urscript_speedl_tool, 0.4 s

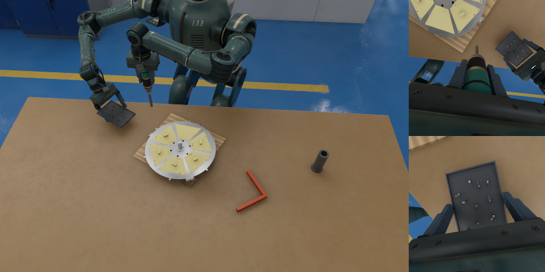R -393 1112 981, 38 88 -27, -56 -1 -83, 96. L -223 893 954, 0 100 0, -99 0 16, 36. Base. Camera 1173, 0 80 61, 100 0 0

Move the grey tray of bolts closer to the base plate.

speedl(in_tool([-0.041, 0.002, 0.075, 0.01, 0.00, 0.00]), a=5) # right
rq_move(56) # right
speedl(in_tool([0.000, 0.001, 0.000, 0.01, -0.01, 0.01]), a=5) # left
rq_move(203) # left
set_base([0.000, 0.000, 0.000])
